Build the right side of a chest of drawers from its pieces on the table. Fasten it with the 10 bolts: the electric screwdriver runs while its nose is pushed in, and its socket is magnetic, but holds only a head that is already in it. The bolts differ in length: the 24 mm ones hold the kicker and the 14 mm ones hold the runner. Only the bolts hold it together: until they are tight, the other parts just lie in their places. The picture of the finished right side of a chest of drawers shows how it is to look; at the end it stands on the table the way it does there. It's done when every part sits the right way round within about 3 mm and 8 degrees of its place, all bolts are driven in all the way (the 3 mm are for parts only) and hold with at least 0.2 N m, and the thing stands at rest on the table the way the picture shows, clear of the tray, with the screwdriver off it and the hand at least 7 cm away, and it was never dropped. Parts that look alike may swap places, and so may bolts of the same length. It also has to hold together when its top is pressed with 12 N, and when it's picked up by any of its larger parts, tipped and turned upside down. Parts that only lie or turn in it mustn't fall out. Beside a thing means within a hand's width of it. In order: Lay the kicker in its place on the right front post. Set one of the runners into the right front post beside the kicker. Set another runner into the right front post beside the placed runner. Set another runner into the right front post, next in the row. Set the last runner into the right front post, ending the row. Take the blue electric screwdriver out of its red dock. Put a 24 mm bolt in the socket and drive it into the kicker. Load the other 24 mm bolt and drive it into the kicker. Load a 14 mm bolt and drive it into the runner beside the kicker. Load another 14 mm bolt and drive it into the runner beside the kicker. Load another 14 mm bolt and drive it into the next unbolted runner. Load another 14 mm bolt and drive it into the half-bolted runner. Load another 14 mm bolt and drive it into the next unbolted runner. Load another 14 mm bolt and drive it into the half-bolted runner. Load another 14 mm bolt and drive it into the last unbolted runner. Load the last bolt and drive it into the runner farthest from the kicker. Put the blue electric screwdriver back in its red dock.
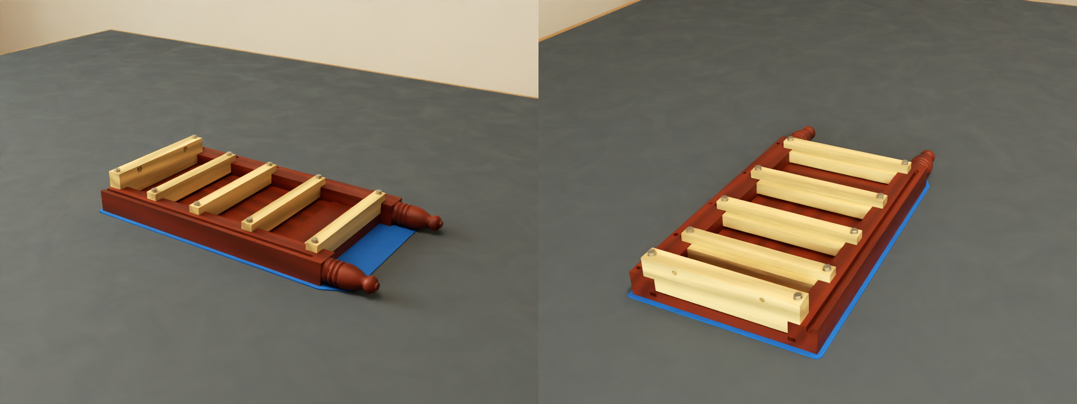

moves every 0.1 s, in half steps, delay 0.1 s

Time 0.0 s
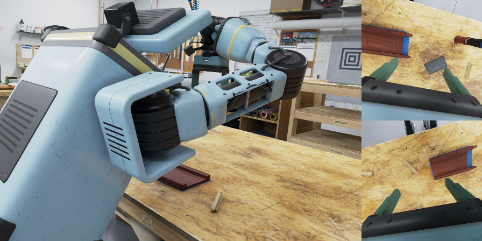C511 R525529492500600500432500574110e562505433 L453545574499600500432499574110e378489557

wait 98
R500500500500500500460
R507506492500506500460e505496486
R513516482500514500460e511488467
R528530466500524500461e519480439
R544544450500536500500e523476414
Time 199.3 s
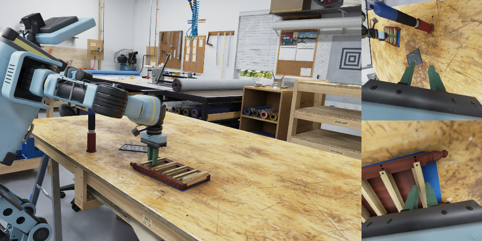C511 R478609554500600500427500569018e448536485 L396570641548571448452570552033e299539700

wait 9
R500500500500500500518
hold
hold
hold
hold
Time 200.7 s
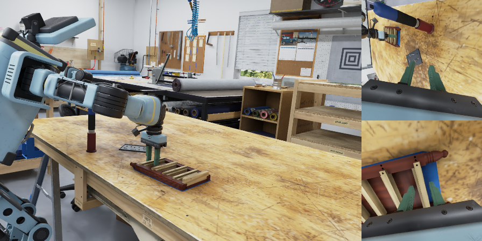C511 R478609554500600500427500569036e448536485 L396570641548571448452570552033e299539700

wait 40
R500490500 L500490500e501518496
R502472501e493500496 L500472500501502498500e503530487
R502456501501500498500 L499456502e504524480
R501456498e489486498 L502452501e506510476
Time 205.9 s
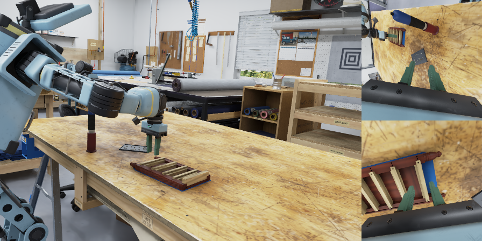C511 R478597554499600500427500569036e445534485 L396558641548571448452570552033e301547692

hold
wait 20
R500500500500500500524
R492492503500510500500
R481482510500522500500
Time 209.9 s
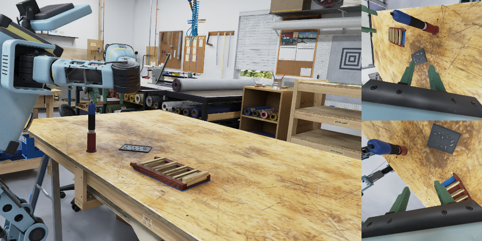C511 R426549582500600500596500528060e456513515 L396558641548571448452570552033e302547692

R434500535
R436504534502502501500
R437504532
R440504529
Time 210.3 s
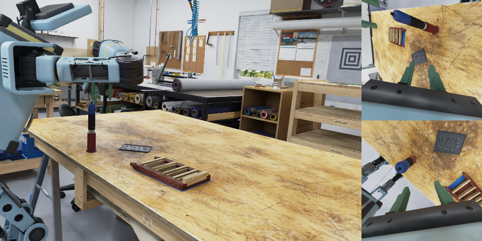C511 R412549590499600499598501522060e456512531 L396558641548571448452570552033e302547692

R452502524
R469500518
R485500508
hold
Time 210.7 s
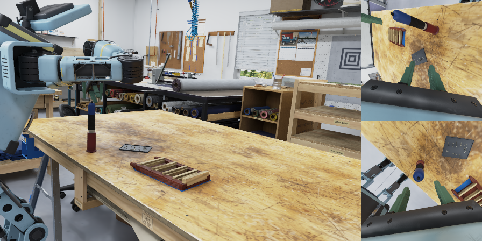C511 R402550595499600500598501522060e454511540 L396558642548571449452570552033e301547692

R500500500
hold
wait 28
R499502502
R499510504
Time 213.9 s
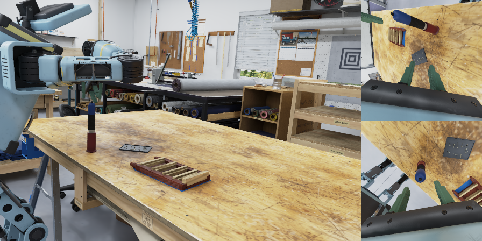C511 R402550595499600500598501522060e454511540 L396558641548571449452570552033e301547692

R496522507
R495536512e498512509
R495548514
R498556509
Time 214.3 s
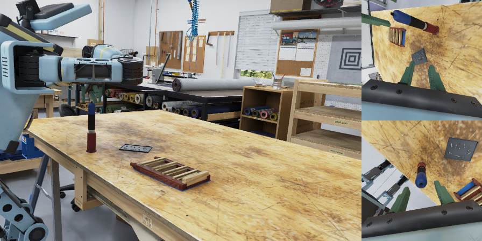C511 R401557597499600500598501522060e454514542 L396558641548571449452570552033e301547692

R500560503
R502558501
R500552500
R500536500
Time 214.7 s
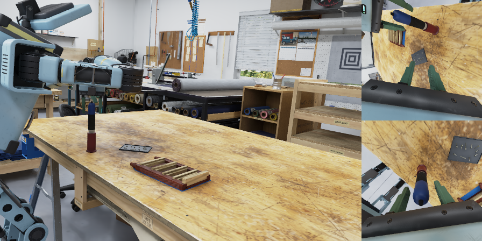C511 R402570598499600500598501522060e453522541 L396558641548571449452570552033e301547692

R500520500
R500508500
hold
hold
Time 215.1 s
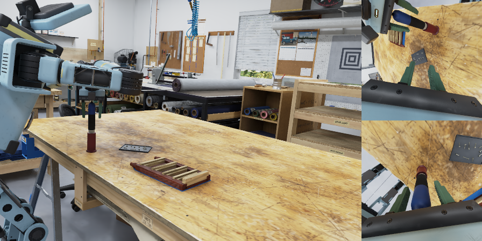C511 R401573598499600500598501522060e453524541 L396558641548571449452570552033e301547692

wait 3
R500502500
R500506500
R500508500
R501506498
R500506500
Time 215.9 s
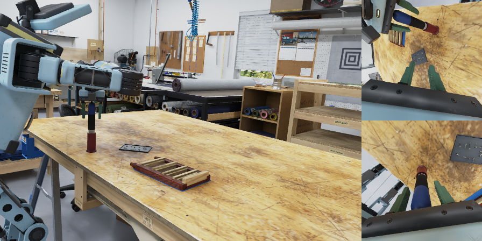C511 R402574598499600500598501522060e453525540 L396558641548571449452570552033e301547692

R500508500
R500500500
hold
hold
hold
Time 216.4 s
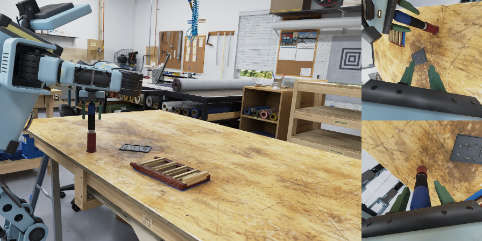C511 R402574598499600500598501522060e453525540 L396558641548571449452570552033e301547692

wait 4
R500500500500500500460
R500500500500500500460
R500500500500500500460
R500500500500500500462
hold
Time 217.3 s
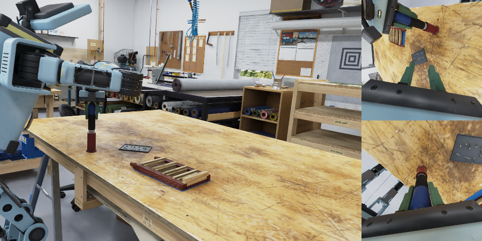C511 R402574598499600500598501522032e453525540 L396558641548571449452570552033e301547692

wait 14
R500498500
R500492500
R500482500
R500468500
R500452500
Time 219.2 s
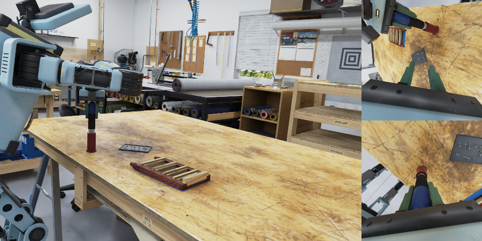C511 R402572597499600500598501522032e454523541 L396558641548571448452570552033e301547692

R500440500
R499430502
R497422500
R500418500e498440506
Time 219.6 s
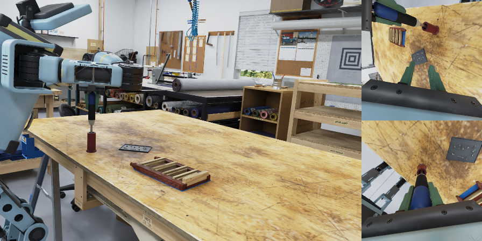C511 R401558598499600500598501522032e454515542 L396558641548571448452570552033e301547692

R500422500e496426499
R499434502
R499452502
R500474500
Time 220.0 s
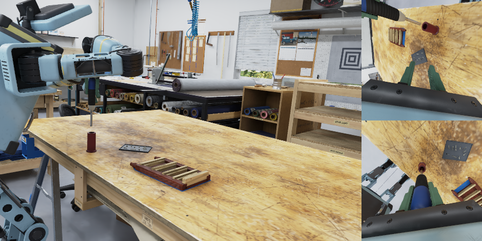C511 R401543598499600500598501522032e453503542 L396558641548571449452570552033e302547692

hold
R500496500
hold
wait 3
B500498500
